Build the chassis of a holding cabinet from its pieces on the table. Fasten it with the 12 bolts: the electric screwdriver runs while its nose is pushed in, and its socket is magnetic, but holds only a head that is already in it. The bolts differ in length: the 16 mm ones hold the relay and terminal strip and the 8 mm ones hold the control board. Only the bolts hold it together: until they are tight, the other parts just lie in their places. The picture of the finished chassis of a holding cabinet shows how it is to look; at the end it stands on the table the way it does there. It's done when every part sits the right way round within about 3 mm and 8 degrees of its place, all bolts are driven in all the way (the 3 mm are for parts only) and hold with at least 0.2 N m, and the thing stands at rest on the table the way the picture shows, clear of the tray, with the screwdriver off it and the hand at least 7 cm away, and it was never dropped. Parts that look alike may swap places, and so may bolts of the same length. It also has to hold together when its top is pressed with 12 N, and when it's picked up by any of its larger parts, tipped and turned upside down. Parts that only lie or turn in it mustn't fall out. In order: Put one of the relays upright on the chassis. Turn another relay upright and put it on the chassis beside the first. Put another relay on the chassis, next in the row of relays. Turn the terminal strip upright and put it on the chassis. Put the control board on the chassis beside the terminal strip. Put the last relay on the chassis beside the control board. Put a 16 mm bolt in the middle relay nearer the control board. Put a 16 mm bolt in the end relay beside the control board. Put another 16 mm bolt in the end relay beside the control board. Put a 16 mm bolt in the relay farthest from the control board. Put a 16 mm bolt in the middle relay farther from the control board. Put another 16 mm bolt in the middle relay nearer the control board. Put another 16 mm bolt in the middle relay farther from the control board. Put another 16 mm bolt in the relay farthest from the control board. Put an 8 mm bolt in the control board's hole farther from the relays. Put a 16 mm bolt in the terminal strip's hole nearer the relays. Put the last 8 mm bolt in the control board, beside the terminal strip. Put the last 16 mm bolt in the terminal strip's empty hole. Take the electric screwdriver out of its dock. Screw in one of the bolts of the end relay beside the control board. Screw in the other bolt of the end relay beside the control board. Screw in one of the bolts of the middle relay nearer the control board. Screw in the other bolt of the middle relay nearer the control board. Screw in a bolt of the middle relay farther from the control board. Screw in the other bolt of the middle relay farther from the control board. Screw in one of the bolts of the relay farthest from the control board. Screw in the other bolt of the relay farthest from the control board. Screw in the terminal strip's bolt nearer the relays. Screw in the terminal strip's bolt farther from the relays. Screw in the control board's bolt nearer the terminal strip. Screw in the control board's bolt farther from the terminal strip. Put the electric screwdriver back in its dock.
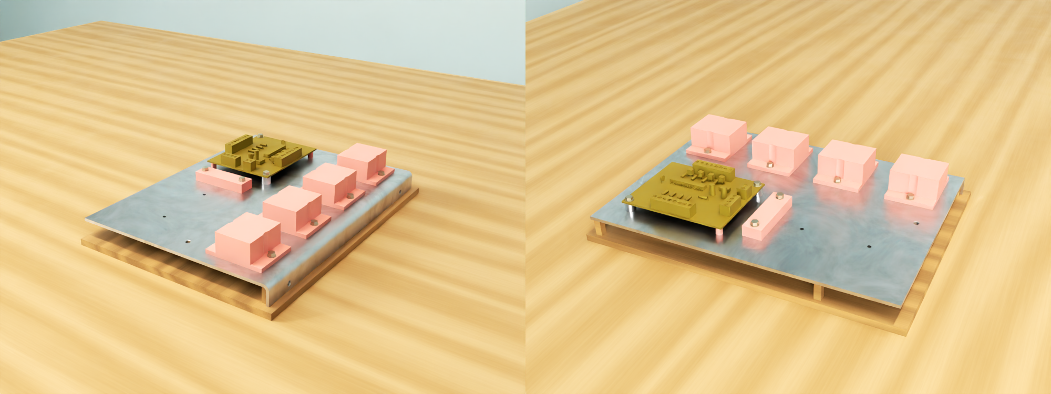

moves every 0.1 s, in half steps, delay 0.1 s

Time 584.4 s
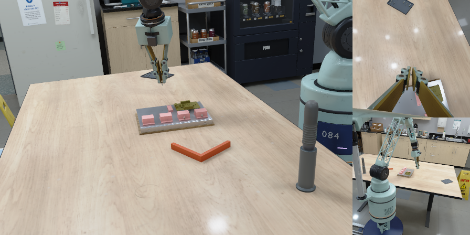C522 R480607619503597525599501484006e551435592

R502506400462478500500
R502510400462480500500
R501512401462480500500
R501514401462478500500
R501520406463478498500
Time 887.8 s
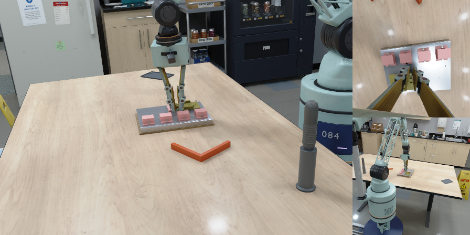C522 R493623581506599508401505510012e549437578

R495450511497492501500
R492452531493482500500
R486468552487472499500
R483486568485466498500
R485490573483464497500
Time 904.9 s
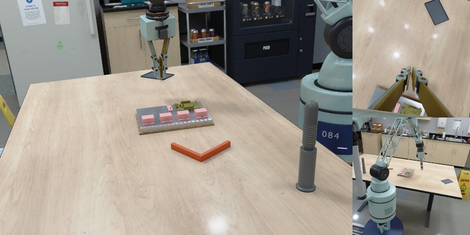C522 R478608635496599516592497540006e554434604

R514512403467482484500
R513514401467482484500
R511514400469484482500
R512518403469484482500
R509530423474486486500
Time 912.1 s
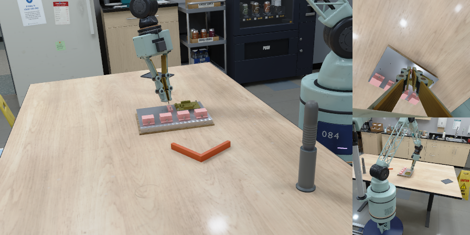C522 R483620600516597484580497560006e540445601

R500506500
hold
R500502500
R500502500
hold
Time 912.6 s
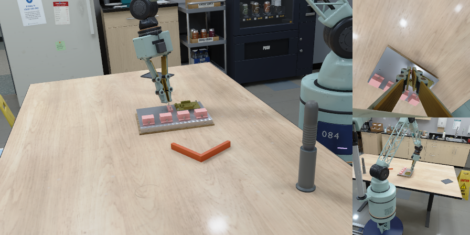C522 R483621600516597484580497560006e539445601

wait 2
R500502500
hold
R500504500
R500506500
R498510499
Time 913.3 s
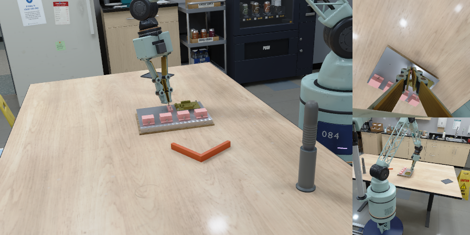C522 R483622600516597484580497560006e539446601

R500510500
R500508500
hold
hold
hold
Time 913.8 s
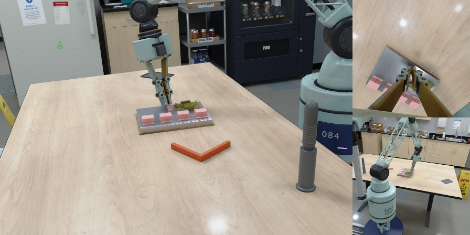C522 R483624600516597484580497560006e538447602

hold
hold
hold
hold
hold
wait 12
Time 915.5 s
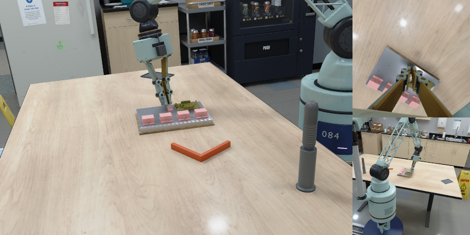C522 R483624600516597484580497560006e538447601

hold
hold
hold
hold
hold
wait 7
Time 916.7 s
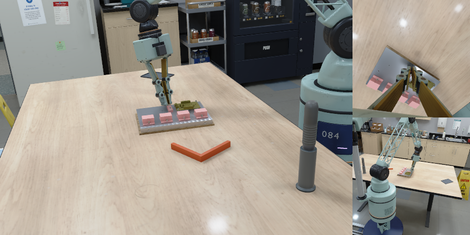C522 R483624600516597484580497560006e538447601

hold
hold
hold
hold
hold
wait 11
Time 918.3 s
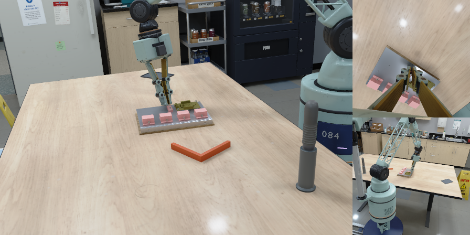C522 R483624600516597484580497560006e538447601

hold
hold
hold
hold
hold
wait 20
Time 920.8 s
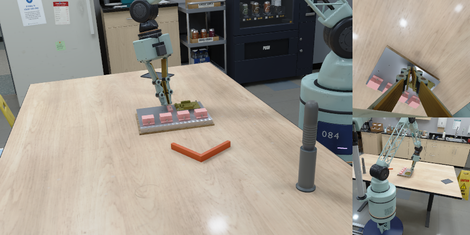C522 R483624600516597484580497560006e538447601

hold
hold
hold
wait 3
R500500500500500500515
R500500500500500500506
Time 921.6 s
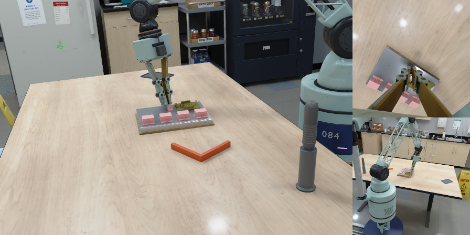C522 R483624600516597484580497560006e538447601

hold
hold
hold
hold
hold
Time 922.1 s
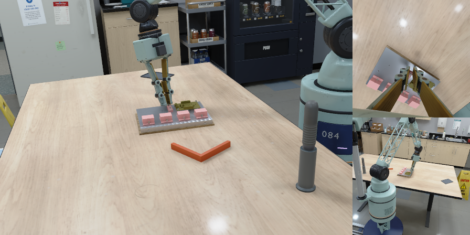C522 R483624600516597484580497560012e538447601

R497492501
R496482502
R497462501
R498446496500500500504
R513436473502500501500
R530440445501500503508
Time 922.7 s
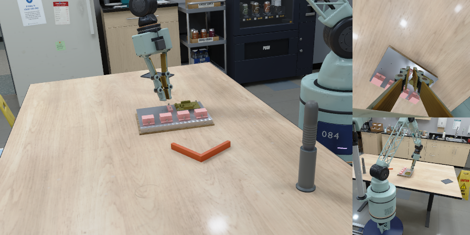C522 R482617600516597484580497560012e542443601

R547448426501500503500
R550450421502502501503
R551450419502502501500
R550448421502500501504
R552450422499500502500
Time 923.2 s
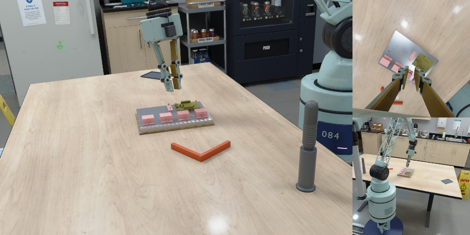C522 R493603583512598486581498559023e558430589

R550452421499500502504
R551452419
R550452418500500500504
R551454419
R551454419498498499504
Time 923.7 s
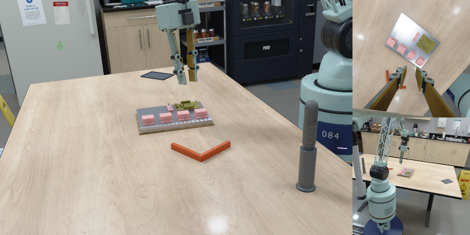C522 R506591563509599489581500559033e578420579

R551456419498498499500
R552456417498498499505
R553458416498498499500
R553458416498496499504
R553458416500496500500
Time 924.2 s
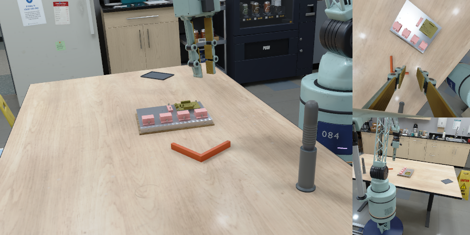C522 R520578540506599491580500560045e599413571

R555458417498496499504
R556462415498496499500
R555466417498496499503
R556470412498494499500
R557474413498494499503
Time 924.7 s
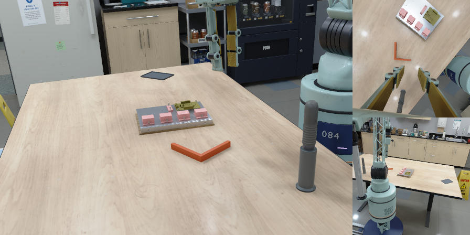C522 R533569521504600494578501562051e610411567

R558478412
R557480410498496499500
R555486409
R555492409499496497500
R555498409
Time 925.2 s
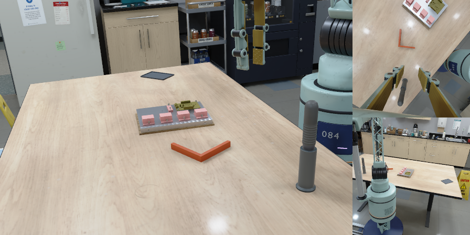C522 R548563498502600496576501565054e617410563

R556502408498498499504
R558508409497498501500
R558514412497498501500
R557516410498498499500
R556516412498498499497
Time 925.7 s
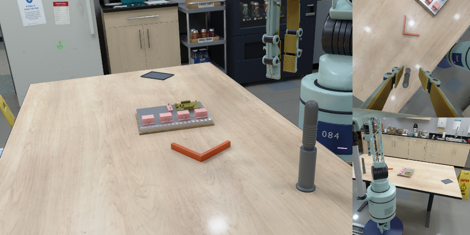C522 R562564476500600498574501567058e619412553

R550518421498498499500
R542522434
R527524458497498498500
R512524481
R502516497
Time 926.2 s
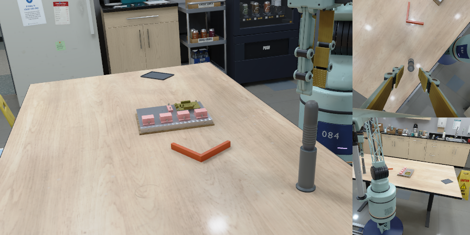C522 R574568458499600500573501568055e619415540

hold
R500502500
hold
hold
hold
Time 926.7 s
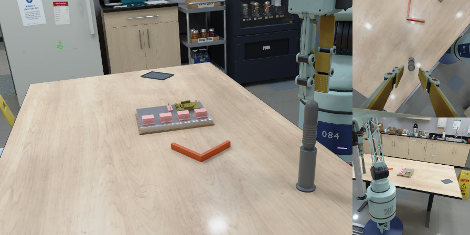C522 R574571457500600498573501568055e618415540

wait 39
R500502500
R499508502
R499520502500500500497
R499542502
R498562499500500500494
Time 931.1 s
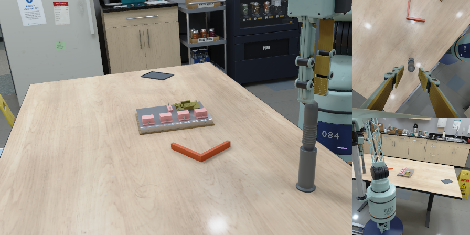C522 R574573458500600498573501568055e618415539

R499580502502500501504
R498588503502500501506
R498586503
R498576503499502502500
R499554502
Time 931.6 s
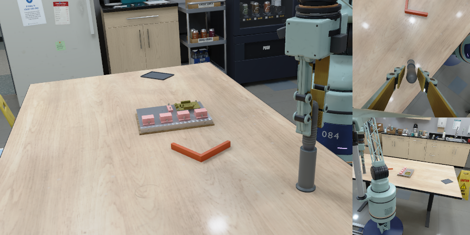C522 R573596458500600500573500568046e610422524

R501536503
R501516503
R500504500
hold
R500498500500500500460
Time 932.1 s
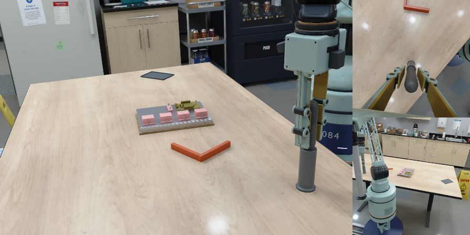C522 R573601458500600499574501567046e608424522

R500500500500500500460
R500500500500500500460
R500500500500500500464
hold
hold
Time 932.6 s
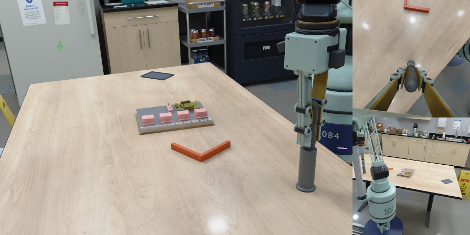C522 R573600458500600499574501567031e608423522

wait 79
R500500500
R500492500
R500478500
R500452500
R498430499
R500412500
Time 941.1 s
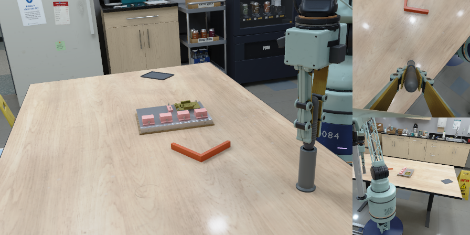C522 R573596458500600499574501567031e610422525

R500408500
R500404500
R496406502
R488418519
R479436541
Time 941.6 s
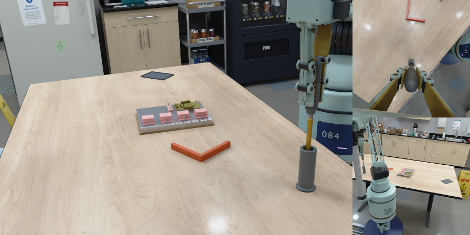C522 R573573458499600499574501568031e618415539

R467468567
R457496586
R452514595500500500500
R451514599
R453512600
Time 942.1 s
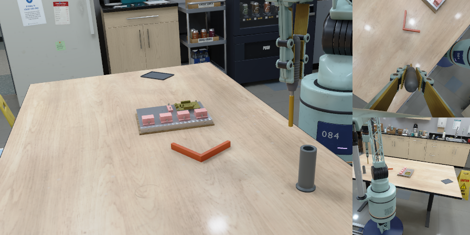C522 R564566475501600497574501568031e619412552

R454512599
R453514596
R453514596
R453514596
R452516598
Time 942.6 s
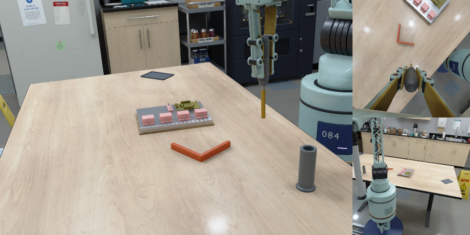C522 R551570503501600496574502568031e618410564

R451516597
R452518598
R452516598
R452516598
R452516598
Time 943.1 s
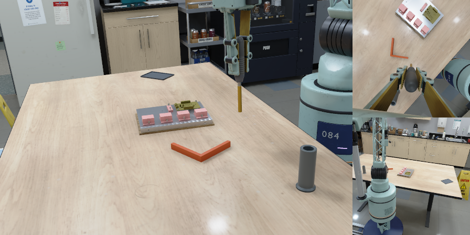C522 R540574525501600496574502568031e614410569

R452518598
R451518597
R451518597
R452516595
R453516596
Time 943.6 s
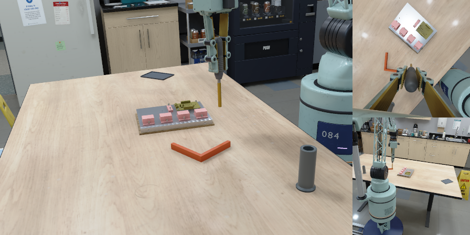C522 R527578550501600496574502568031e607411574

R452516598
R453518596
R460526579
R470536555
R484536530
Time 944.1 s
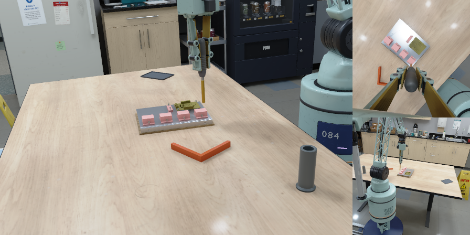C522 R516583573501600496574502568031e596414581

R495528511
R500514500
hold
hold
hold
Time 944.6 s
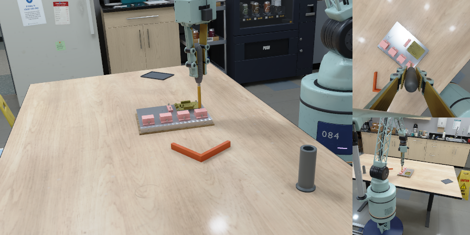C522 R514589577499600499574501568031e591415581

hold
hold
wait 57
R500500504
R499502509
R498506511
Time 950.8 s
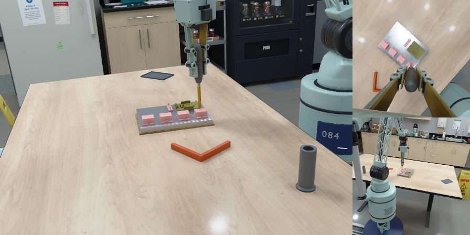C522 R514589577500600499574501568031e590415581

R498510506
R499512502
R500510500
R501506498
R501504498
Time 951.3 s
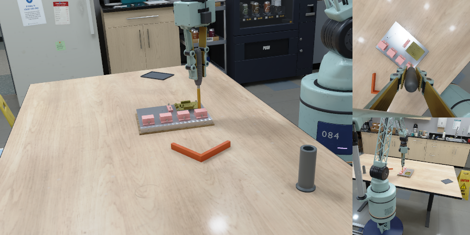C522 R514592578500600499574501568031e588416582

hold
R500500500
hold
hold
hold
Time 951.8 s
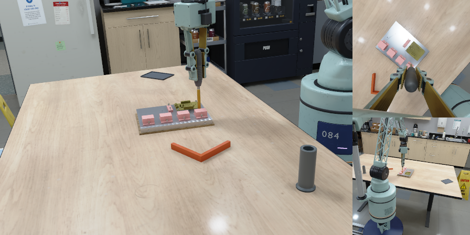C522 R514593578500600499574501568031e587416582

hold
hold
hold
hold
hold
R500502500
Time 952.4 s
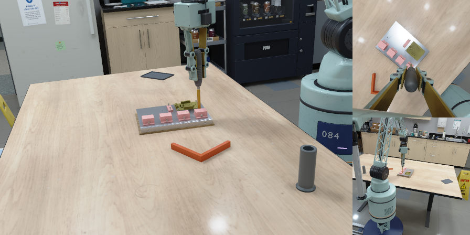C522 R514593578500600499574501568031e587416582

R500504500
R500508500
R500508500
R500508500
R502508501
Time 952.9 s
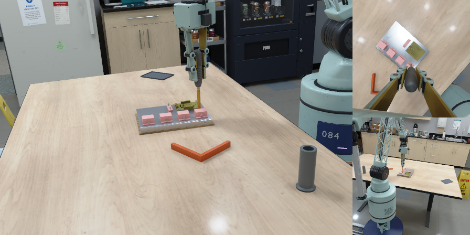C522 R513593578499600499574501568031e587417582

R502508501
R500508500
R500508500
R500510500
hold
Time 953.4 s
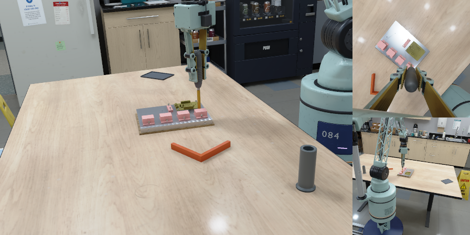C522 R513594578500600499574501568031e586417582

hold
R500510500
hold
R500510500
hold
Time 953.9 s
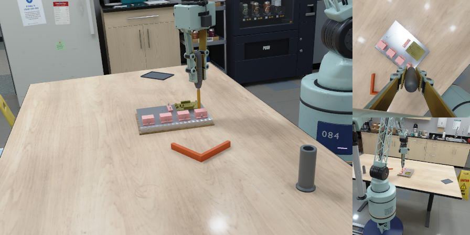C522 R513595578500600499574501568031e586417582

hold
R502510501
hold
R500510500
R501510498
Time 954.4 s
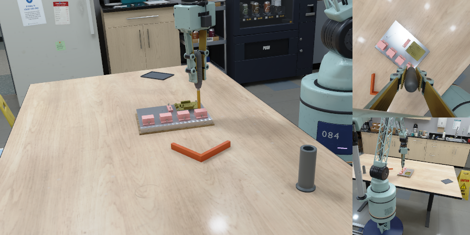C522 R513595578499600499574501568031e586417582

hold
hold
R502512501
hold
hold
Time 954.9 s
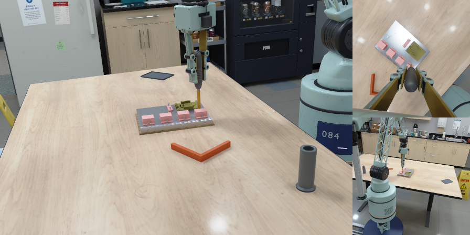C522 R514595578499600499574501568031e586417582

R500510500
hold
hold
hold
hold
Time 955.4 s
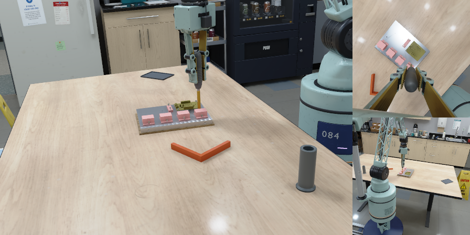C522 R513595578499600499574501568031e585417582

R502510501
hold
R500510500
hold
R501510498
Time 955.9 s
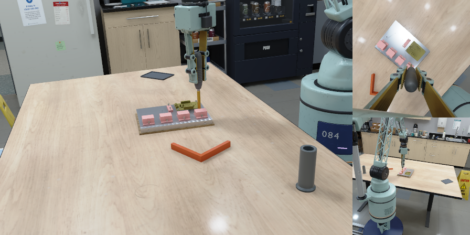C522 R514595578499600499574502568031e585417582

hold
R502510501
hold
R500510500
hold
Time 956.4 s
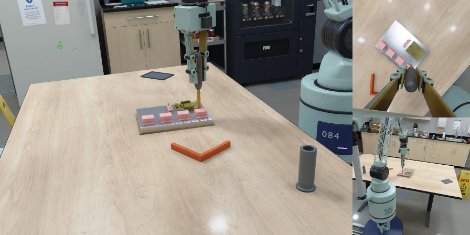C522 R513596578499600499574501568031e585417582

R501512498
hold
hold
hold
hold
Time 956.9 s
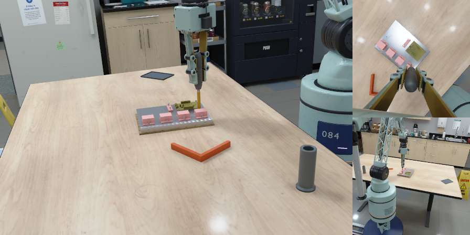C522 R514596578499600499574501568031e585417581

R502510501
hold
hold
R500512500
hold
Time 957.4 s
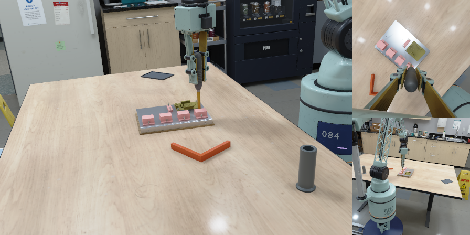C522 R514596578499600499574501568031e585417582

hold
R502510501
hold
hold
R501512498
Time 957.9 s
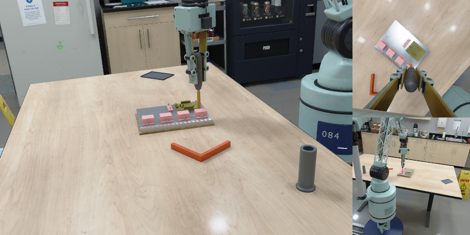C522 R514596578499600499574501568031e585417582

hold
hold
hold
hold
R502510501
